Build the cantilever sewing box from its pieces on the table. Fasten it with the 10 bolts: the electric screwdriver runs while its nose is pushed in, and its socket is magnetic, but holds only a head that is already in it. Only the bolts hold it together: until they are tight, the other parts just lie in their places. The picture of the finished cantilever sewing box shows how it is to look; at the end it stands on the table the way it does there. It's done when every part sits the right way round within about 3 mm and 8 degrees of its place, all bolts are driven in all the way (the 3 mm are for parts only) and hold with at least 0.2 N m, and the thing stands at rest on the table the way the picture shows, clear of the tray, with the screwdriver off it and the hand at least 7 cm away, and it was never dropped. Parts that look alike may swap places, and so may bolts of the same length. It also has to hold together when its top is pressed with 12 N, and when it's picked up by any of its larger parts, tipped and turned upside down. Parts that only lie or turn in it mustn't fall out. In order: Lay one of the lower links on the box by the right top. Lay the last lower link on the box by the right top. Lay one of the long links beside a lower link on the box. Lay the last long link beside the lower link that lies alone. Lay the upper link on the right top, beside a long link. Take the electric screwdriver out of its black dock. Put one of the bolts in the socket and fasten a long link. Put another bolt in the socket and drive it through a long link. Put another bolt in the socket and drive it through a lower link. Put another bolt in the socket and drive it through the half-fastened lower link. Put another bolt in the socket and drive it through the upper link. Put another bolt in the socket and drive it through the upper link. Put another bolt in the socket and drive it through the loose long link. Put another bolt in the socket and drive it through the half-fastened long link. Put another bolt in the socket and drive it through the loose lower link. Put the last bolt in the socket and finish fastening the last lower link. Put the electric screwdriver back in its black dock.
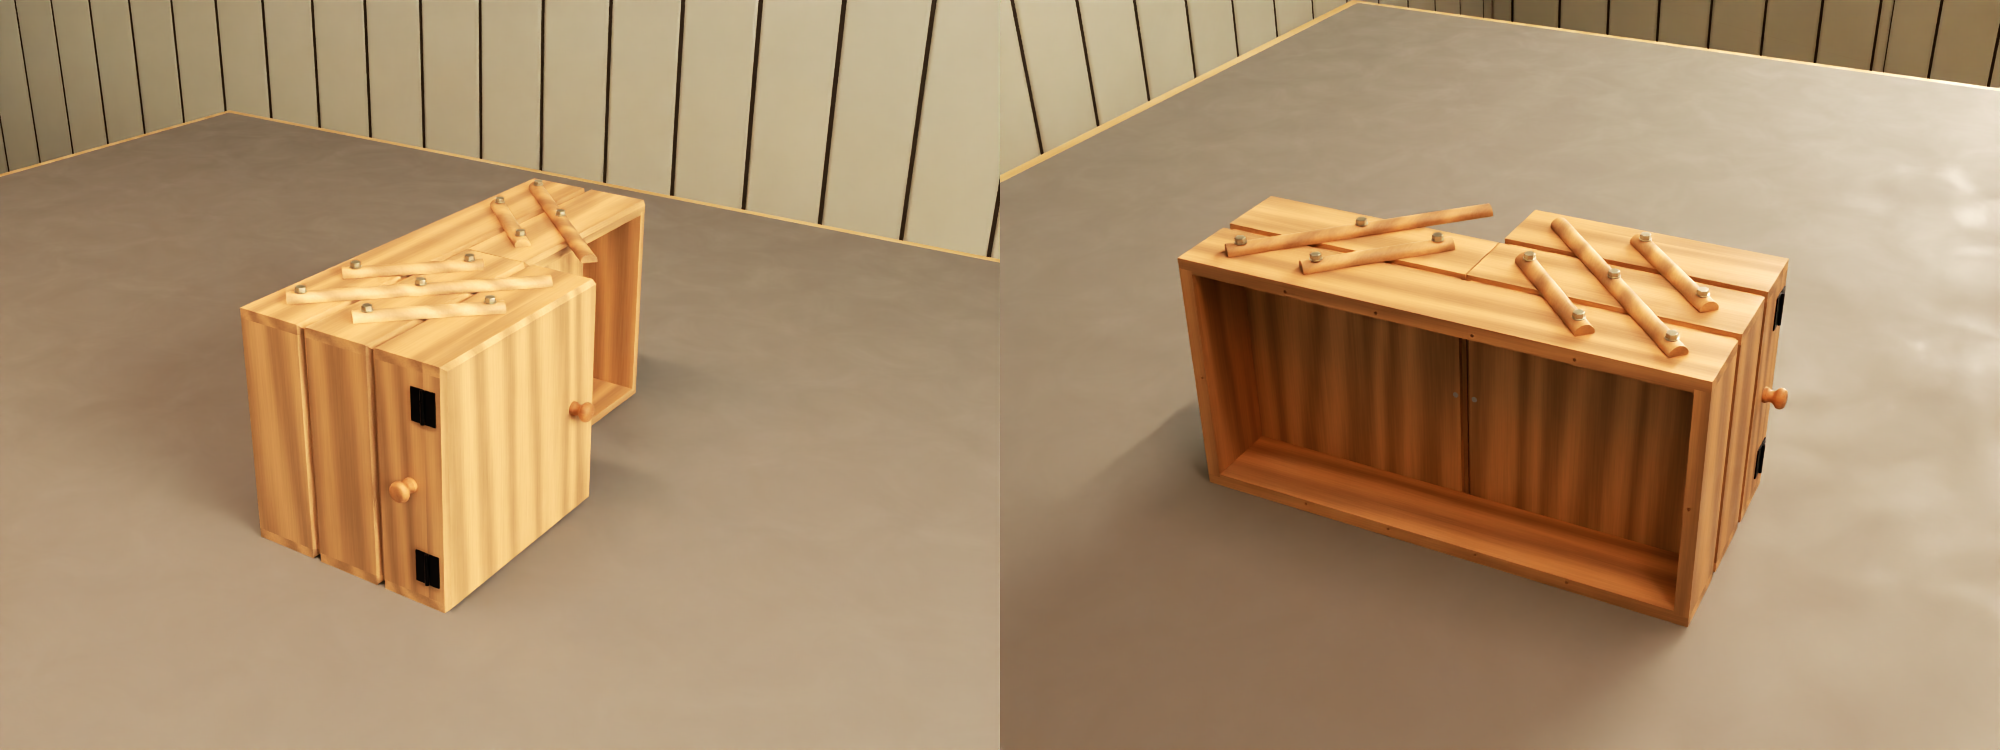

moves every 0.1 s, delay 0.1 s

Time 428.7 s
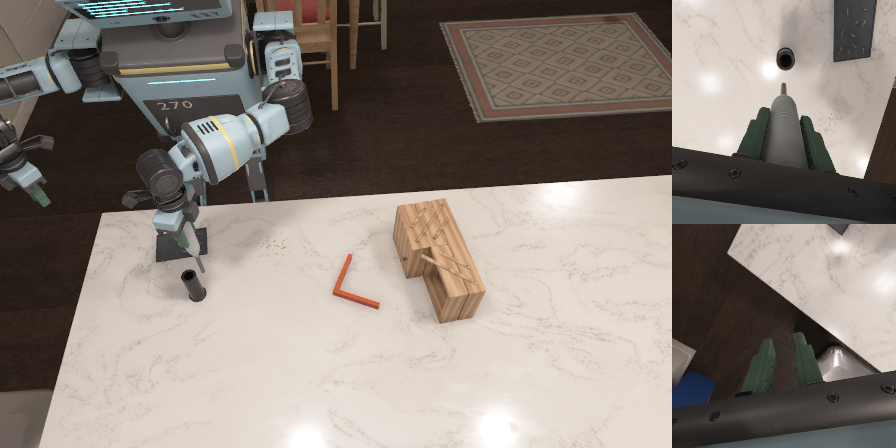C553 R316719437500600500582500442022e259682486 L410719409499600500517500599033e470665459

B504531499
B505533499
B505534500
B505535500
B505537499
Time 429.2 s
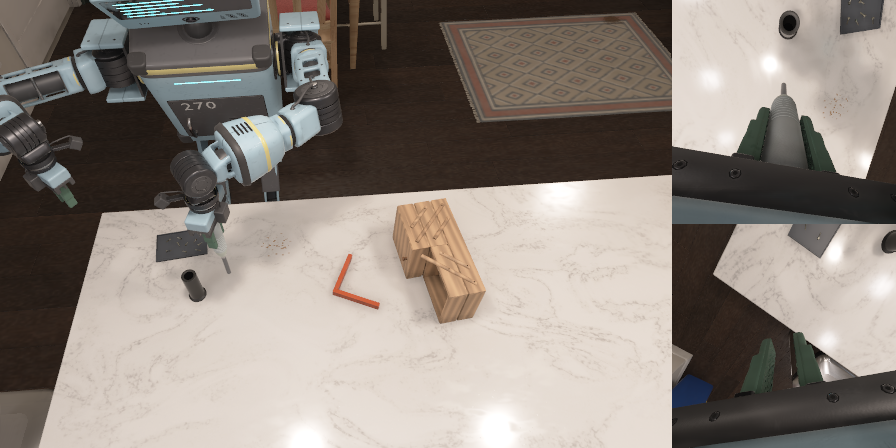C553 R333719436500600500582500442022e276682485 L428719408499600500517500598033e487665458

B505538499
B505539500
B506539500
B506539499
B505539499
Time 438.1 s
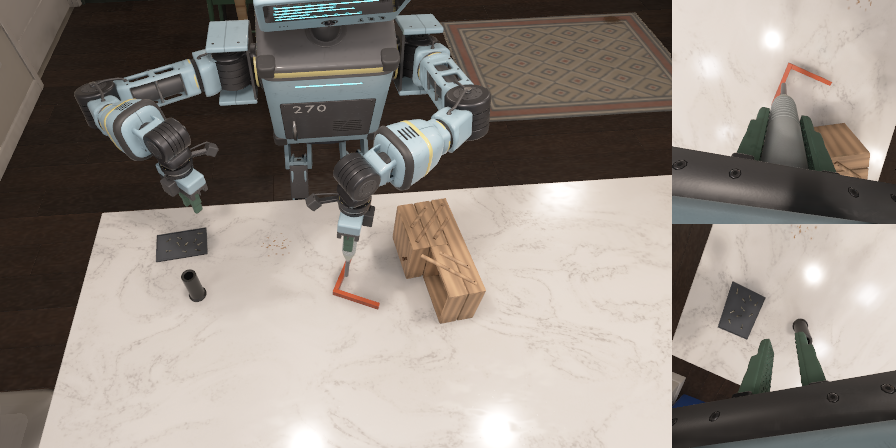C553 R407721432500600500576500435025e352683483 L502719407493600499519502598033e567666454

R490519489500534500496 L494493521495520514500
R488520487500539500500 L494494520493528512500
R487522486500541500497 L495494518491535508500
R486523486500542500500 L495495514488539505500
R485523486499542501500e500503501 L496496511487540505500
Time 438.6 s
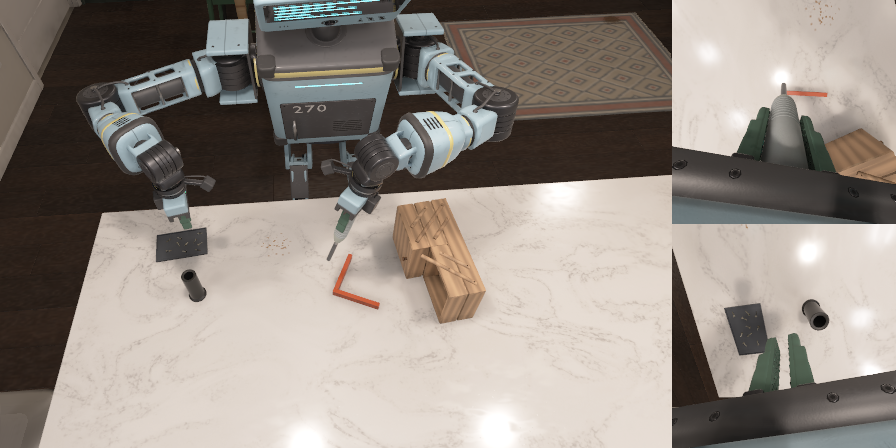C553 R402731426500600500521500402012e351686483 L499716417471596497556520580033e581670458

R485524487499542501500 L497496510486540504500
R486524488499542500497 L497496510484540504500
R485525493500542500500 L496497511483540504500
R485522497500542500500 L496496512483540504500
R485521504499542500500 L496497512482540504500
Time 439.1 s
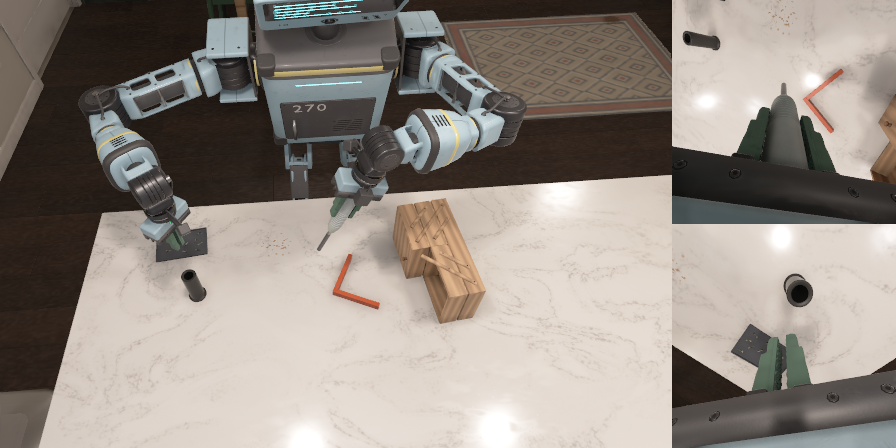C553 R394744420500600500445500416007e351689484 L497714423461592496591540513033e587675459

R485520510499542500500 L496497512481539504500
R485518515500541500500 L496496512480538504500
R486517518500542500500 L497496512479538504500
R487517520500542500500 L498496512479538503500e508506504
R487518521500541500500 L497496511478537502500
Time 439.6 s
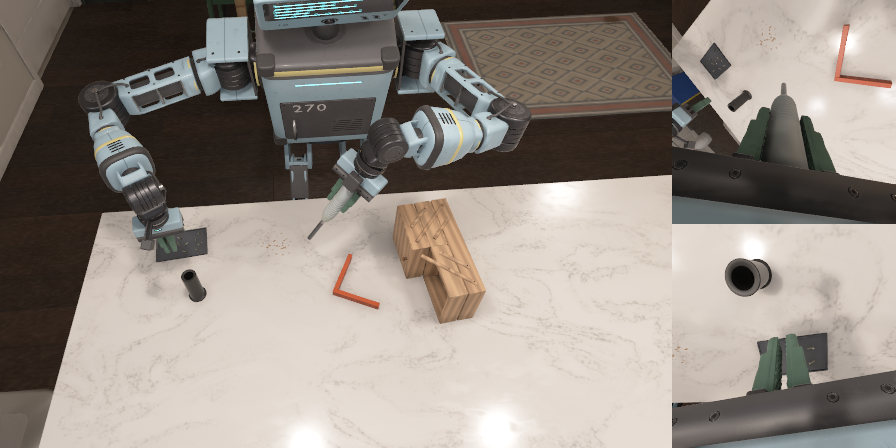C553 R385755425500600500402500480007e348691492 L494713429451587495568535436033e591681461

R485519521500542500500 L497497510478537502500
R484520521500542500500 L498497510478537501500
R484521521500542500500 L499496509477538500500
R485520520500542500500 L500497509476537499500
R487519519500540500500 L499497509476537499500e502501501
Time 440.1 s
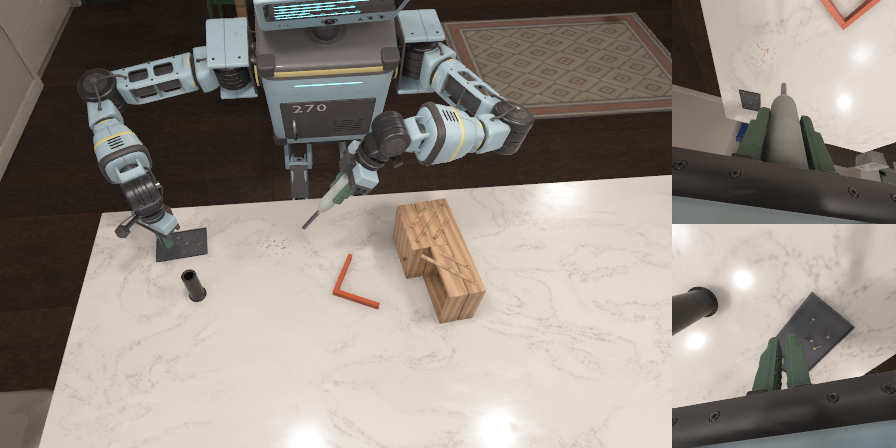C553 R377766437500600499417500555007e344689503 L493711435446584496507499400033e593685462

R490518517500536500500 L499497508476537498500
R492516513500529500500 L499497508476537498500
R493513509500522500500 L499497508476537498500
R495509506501514500500 L499497508477536498500
R498505503500506500500 L498498509478536498500
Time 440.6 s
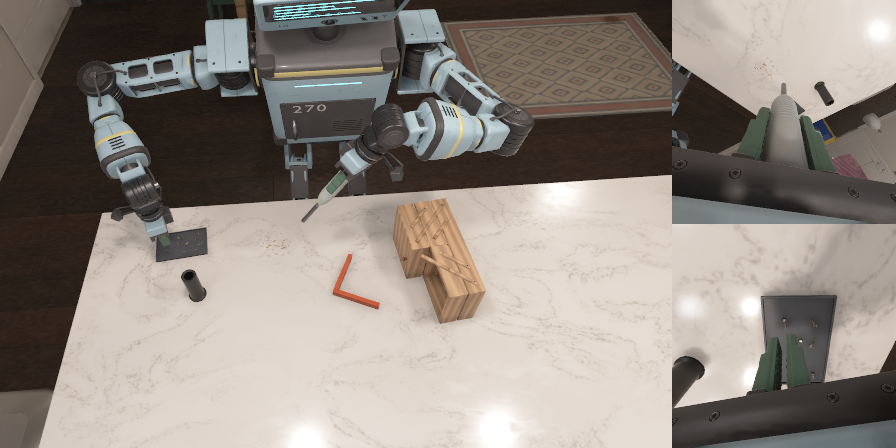C553 R372775445500600499463501593007e343688509 L493710439446584495443459429033e594686463

R500503501500502500500 L497500507480532499500
L496503506483527499500e499501499
L495505504487519499500
L494506502492512499500
L495505501496507500500
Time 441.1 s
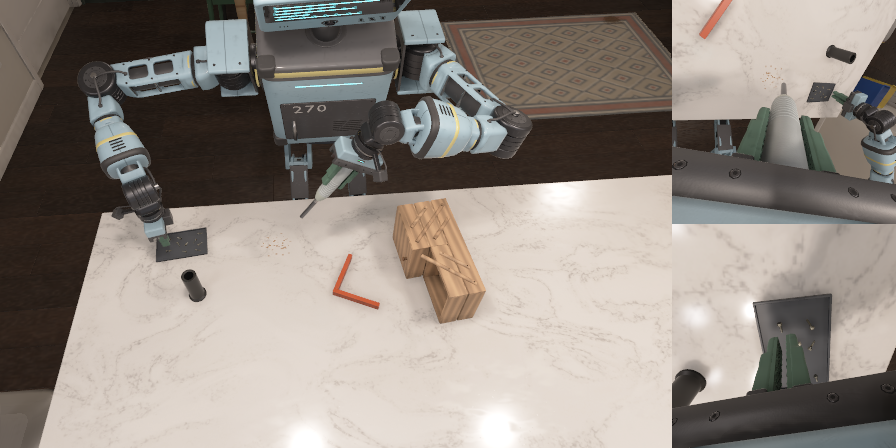C553 R371776445500600500469500595007e342689509 L491712443446584495417446485033e593687462

L496505500
hold
L499500500
hold
hold
hold
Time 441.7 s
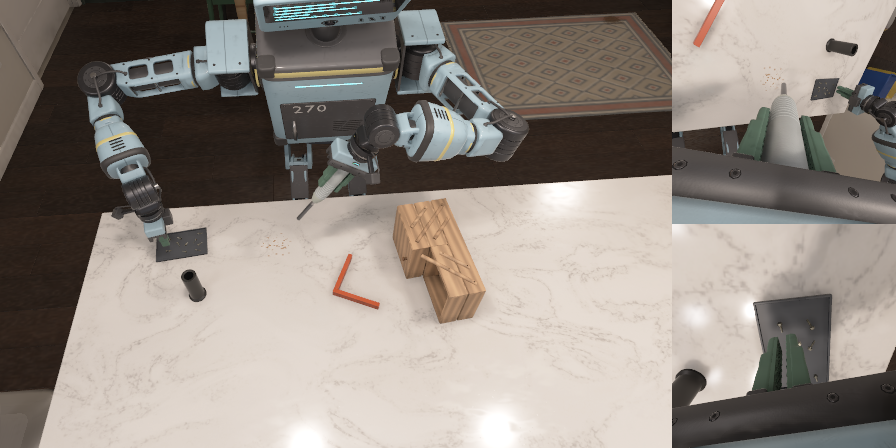C553 R371776445500600500469500595007e342688509 L489714443446584496417445492033e591689461

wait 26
L500499500499500500500
hold
hold
R500501500
R500502500
R501505500
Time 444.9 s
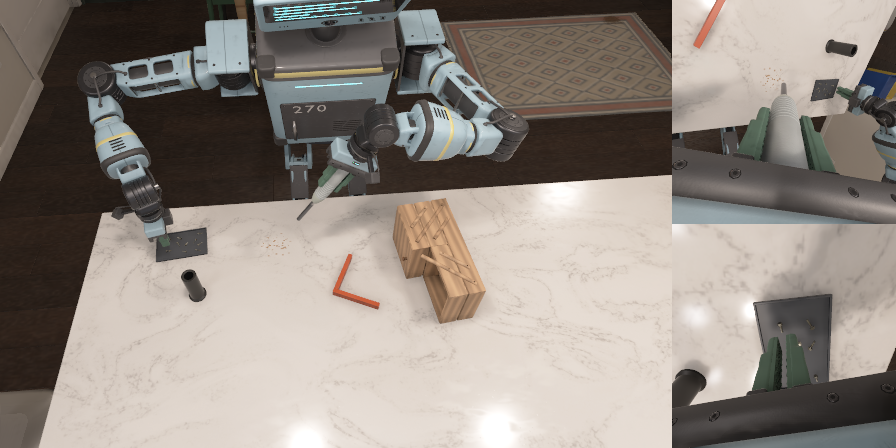C553 R371777445500600500469500595007e342689509 L489714443446584495416446492033e591689461

R502509500
R503512500
R503513499
R504513499
R503512499
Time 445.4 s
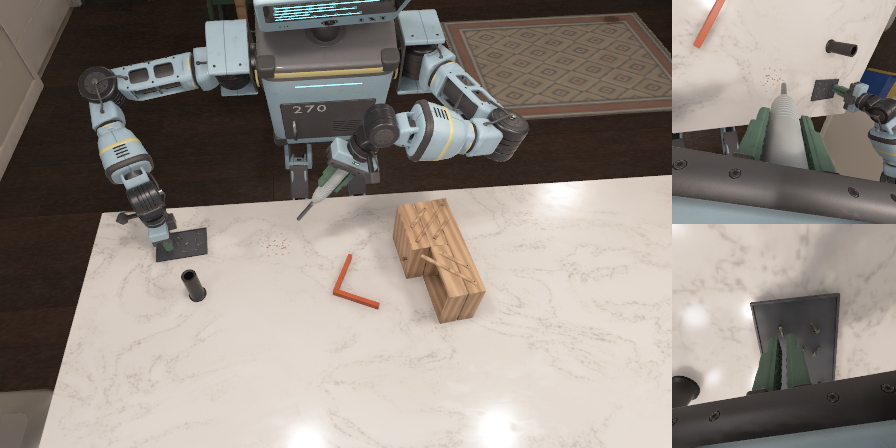C553 R373782445500600500469500595007e343690506 L489714443446584495416446492033e591689461

R501510500
R500508500
R500505500
R500503500
R499502501
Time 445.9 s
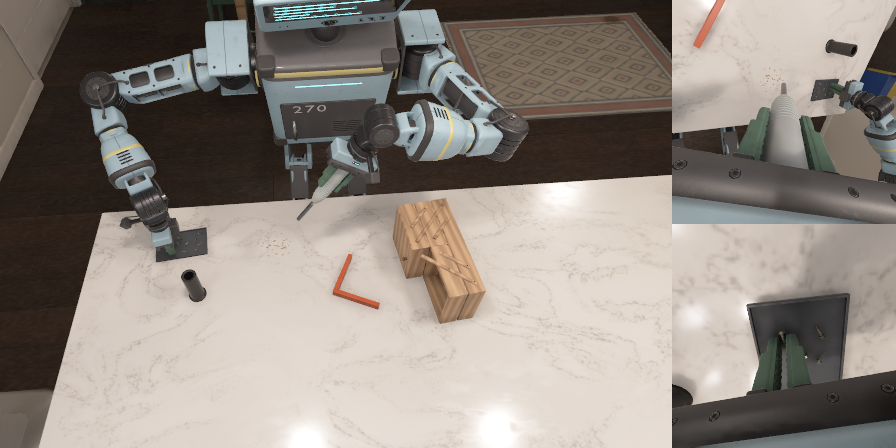C553 R373786445500600499469500595007e344693504 L489714443446584495416446493033e591689461

hold
hold
R499502500500500500493
hold
hold
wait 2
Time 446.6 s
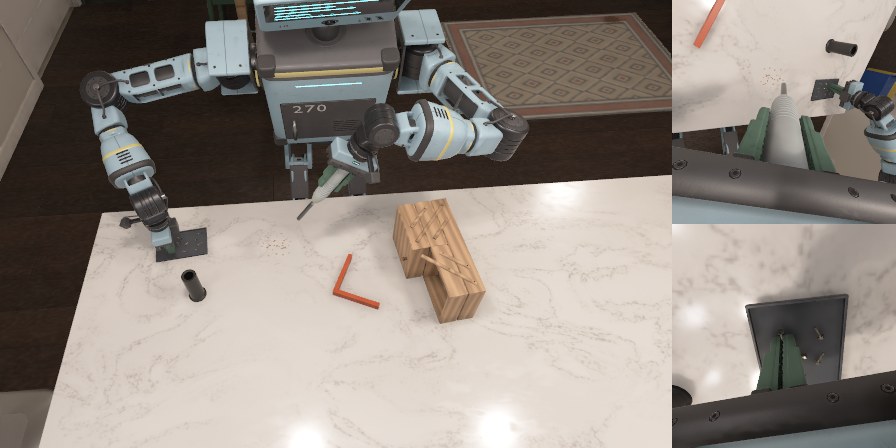C553 R373786445500600500469500595002e344692505 L489714443446584495416446493033e591689461

hold
R500502500
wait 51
R501500500
R501497501
R501492501
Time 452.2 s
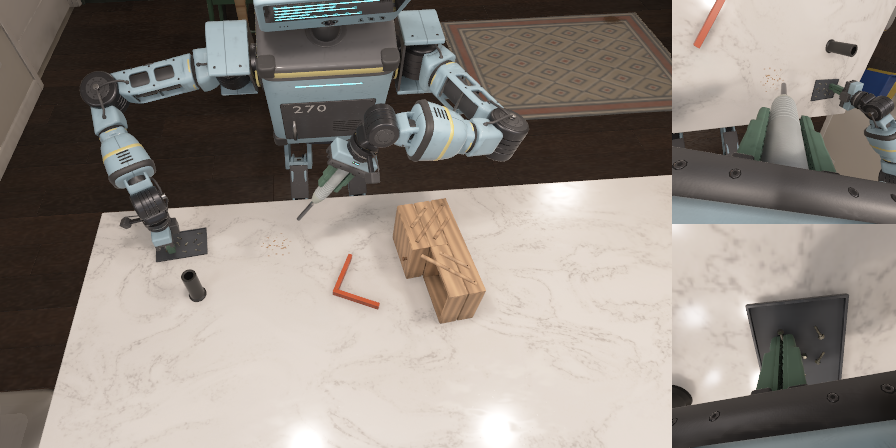C553 R373786445500600499469500595002e344692505 L489714443446584495416446492033e591689461

R501487500500499500500
R504485498500496499500
R509484495500492498500
R516485491500484497500
R523487487499477495500
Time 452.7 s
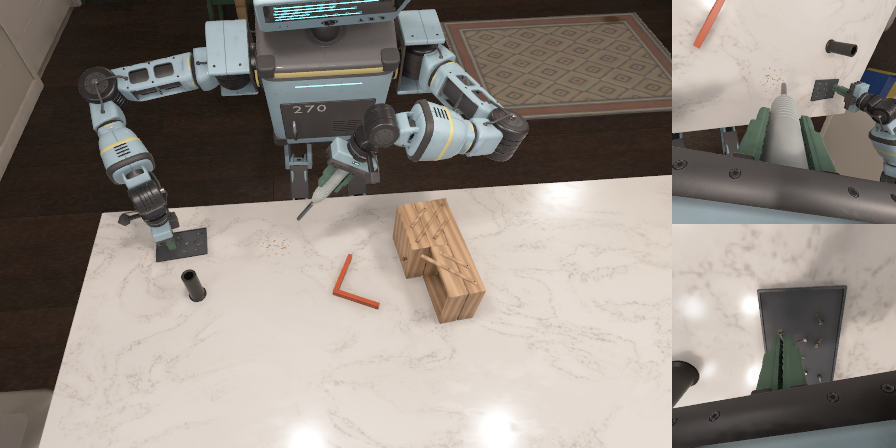C553 R376779444502600499460501592002e343691506 L489714443446584495416446493033e591689461

R530489484498470493500
R536489481498464492500
R540489479496462491500
R543488478495461491500
R545488478493461491500e512508472
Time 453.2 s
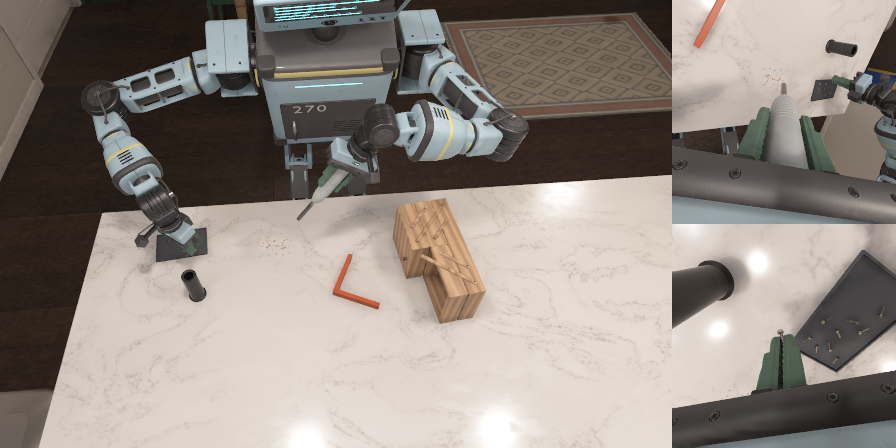C553 R395773434516599500415514551002e346695497 L489714443446584495416446492033e591689461

R545488479492461491500
R544488483490461491500
R543490487489462490500
R541490494488462490500
R540490502487462490500 L500499500
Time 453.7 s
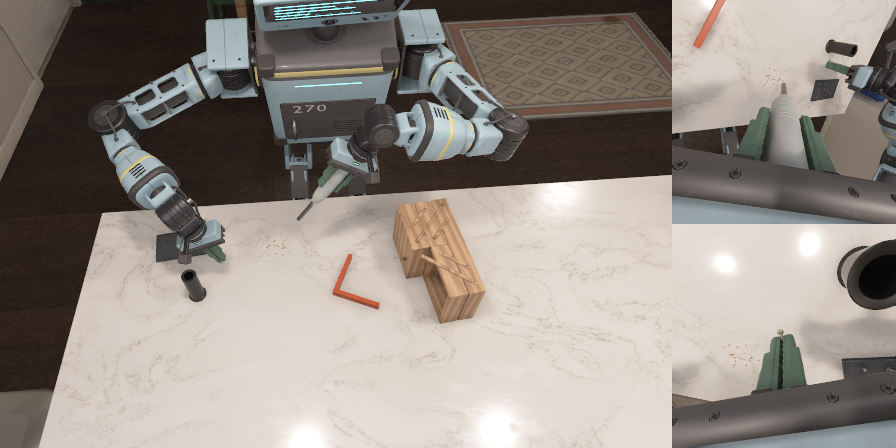C553 R419766425532595501408532478002e353700483 L489714443446584495416446492033e591688461

R541489510486463490500
R543488515485464490500e505502493
R543488519483464490500
R542488520482465490500
R541489520482466490500
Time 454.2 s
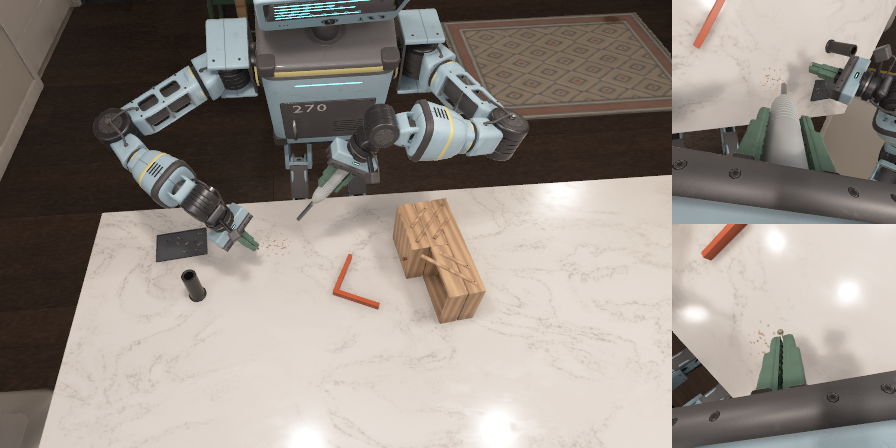C553 R442760432547588502452528417002e356702479 L489714443446584495416446493033e591688461

R538490519482468490500
R534489516483473491500
R530487512486478493500
R523488509491485495500
R517491506494491497500
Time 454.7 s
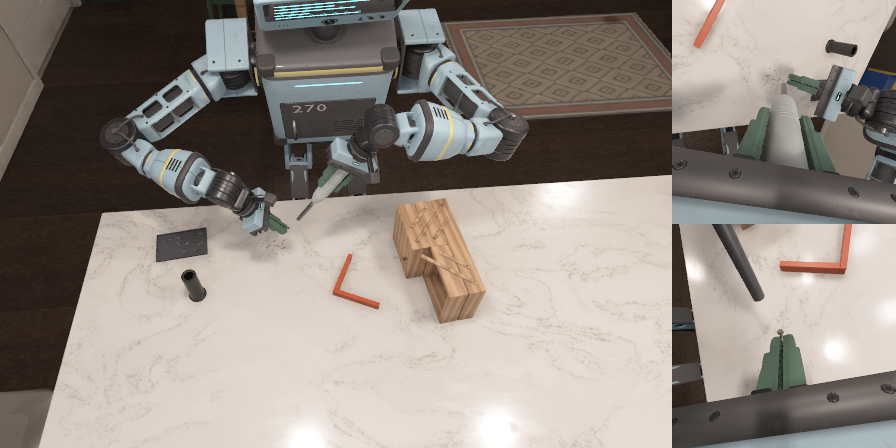C553 R461754440559581504503503400002e360706475 L489714443446584495416446492033e591688461

R510493503
R505495501
hold
hold
R500500501
hold
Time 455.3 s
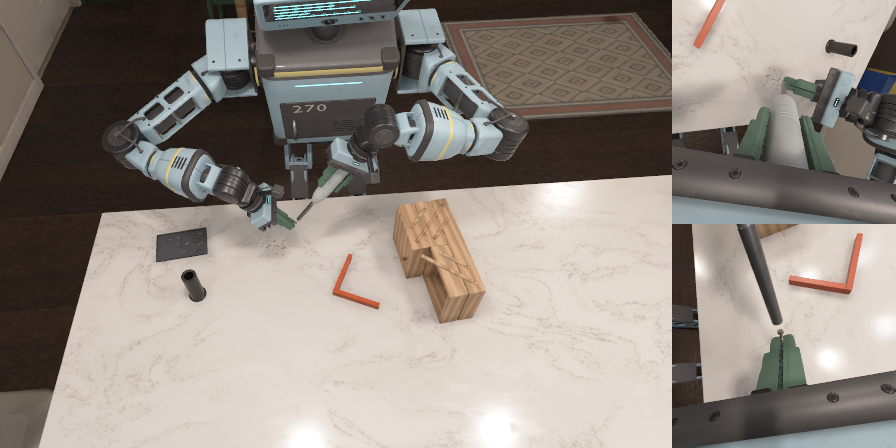C553 R465751441560580504508499400002e362707472 L489714443446584495416446492033e591688461

R500500500500499500500
hold
hold
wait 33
R501499500
R502497500
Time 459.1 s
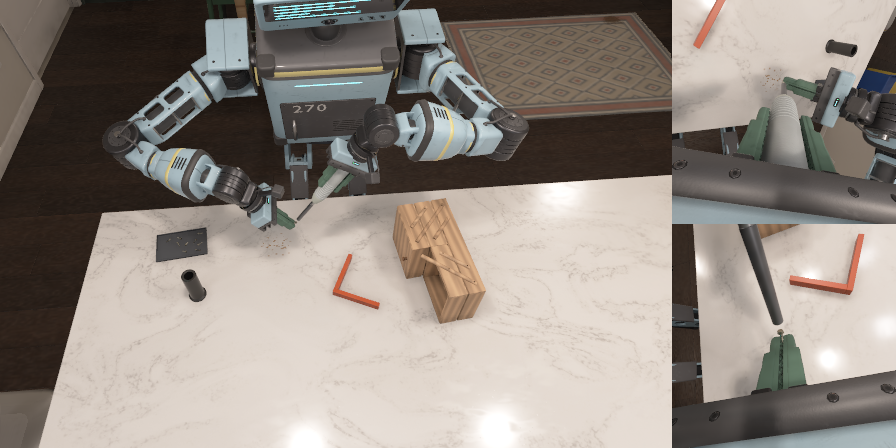C553 R465751441560580505509500400002e362707472 L489714443446584495416446492033e591688461

R502496500e500496496
R503495500
R502495500
R502495500
R502497500
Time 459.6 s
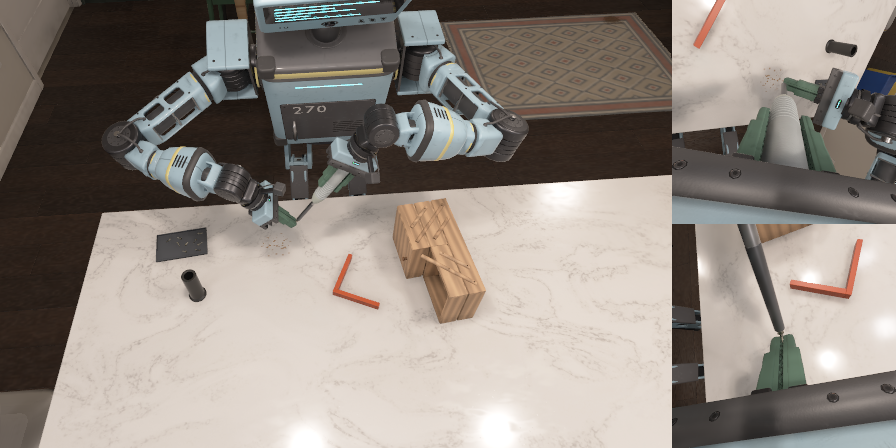C553 R466749441560580505509499400002e363706471 L489714443446584495416446493033e591689461

R502497500
R501498500
R500498500
R500497500500500498500 L500500500
R500497500500500496500
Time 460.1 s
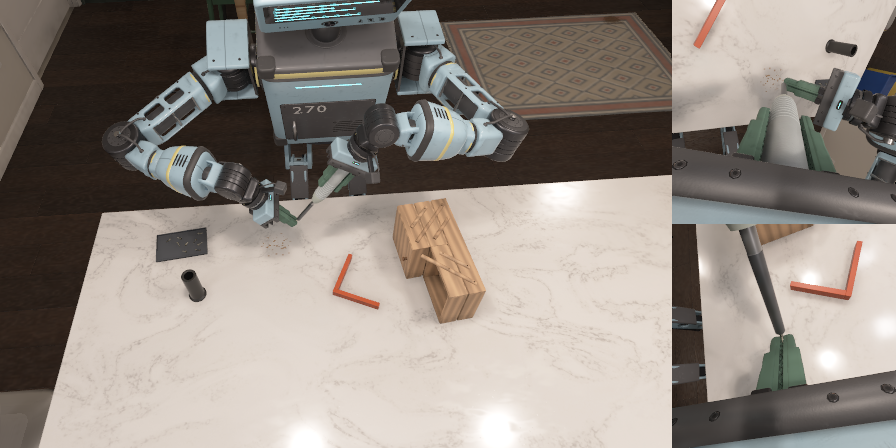C553 R466748441560580505509500400002e363705470 L489714443446584495417445493033e591689461

R502498501501500492500
R503499500502501488500
R504497500501501489500
R505495500500500492500
R505494501500500495500
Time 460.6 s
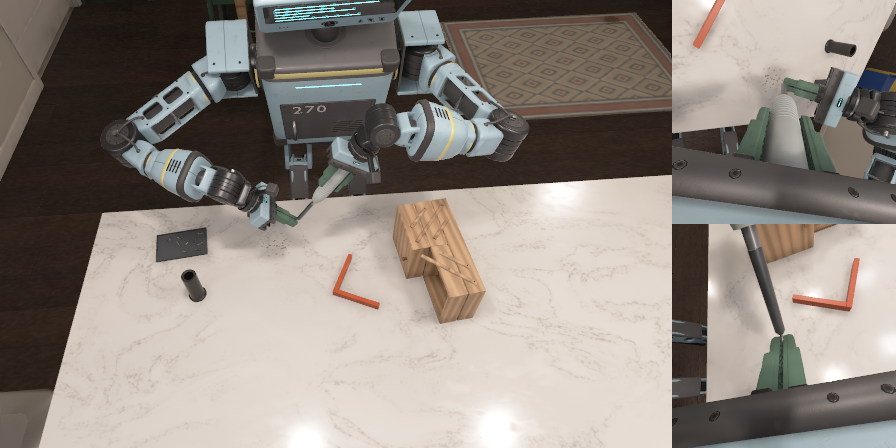C553 R467747441571571506508500400002e360707474 L489713443445584495417445492033e592689461

R504495501
R504495501
hold
R502498501
R501500501
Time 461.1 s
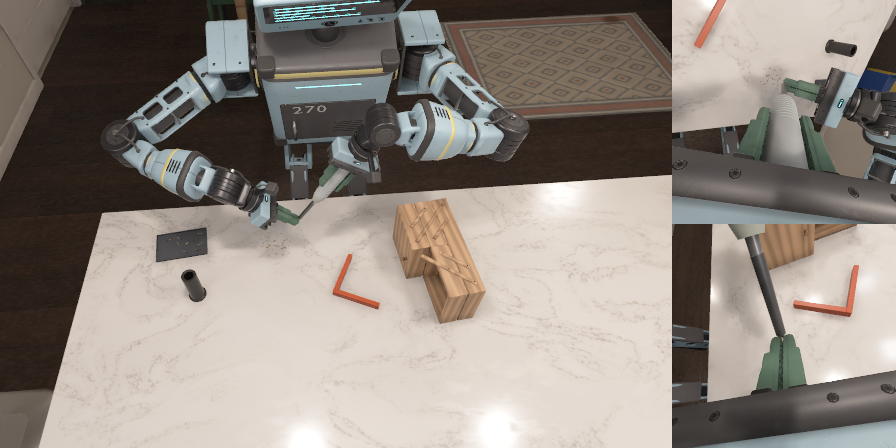C553 R468746441572569505508500400002e360708475 L489713443446584495417445492033e592689461

R499501501
R499502501
R499502501
hold
R500500500
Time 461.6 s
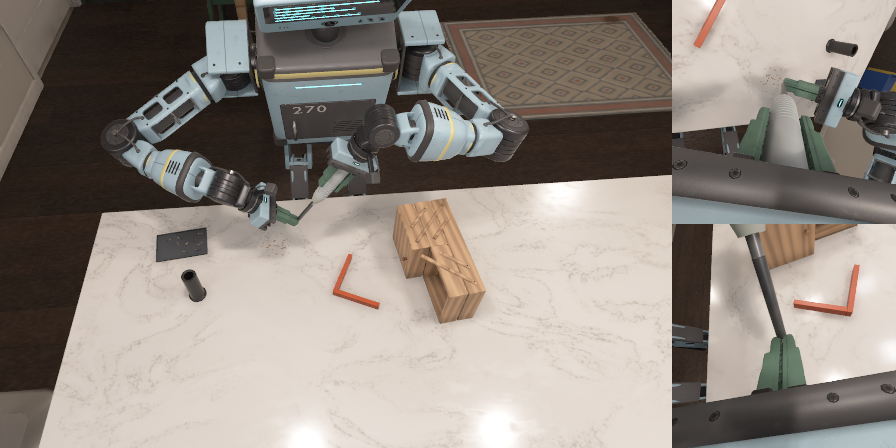C553 R468747442573568506508500400001e360708475 L489714443446584495416446492033e591689461

hold
hold
hold
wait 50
R500501501500500500514
R500501501500500500508 L501499501
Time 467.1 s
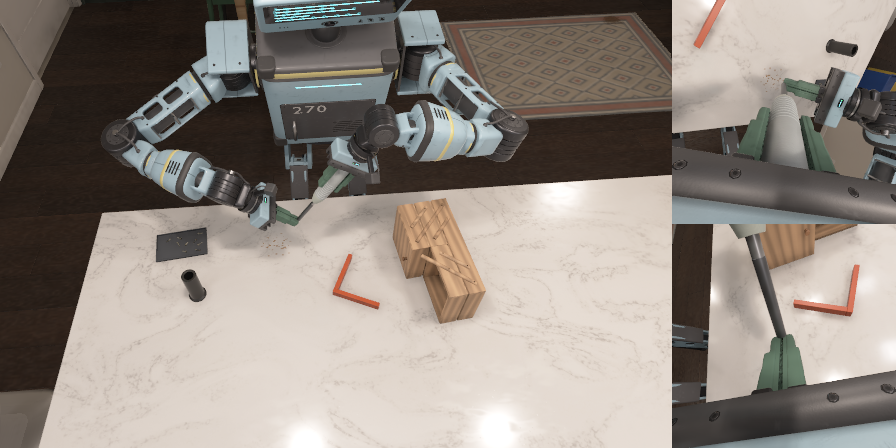C553 R468747441573568506508500400001e360708475 L489714443446584495416446492033e591689461

hold
R499501500 L501498501
R497504500 L504496500501500500500
R493507500 L509494499
R487510500499499502500 L516492495501500499500
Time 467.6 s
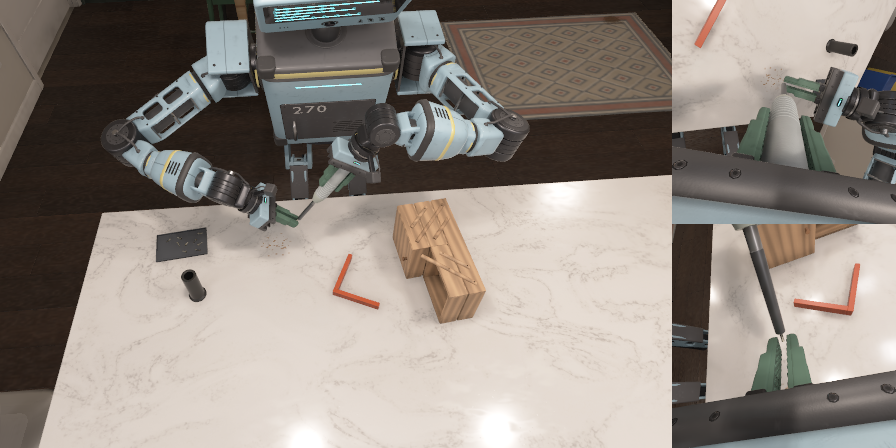C553 R467748442573568506508500400008e360708476 L490713443446584496416446492033e592689461

R479513501497498504500 L524491490501501497500
R470513503496497506500 L532492484501501496500
R461513505496495509500 L539494479502501495500
R456512506495494510500 L545495476502500494500
R452513507494493511500 L548494476502500493500e515491512
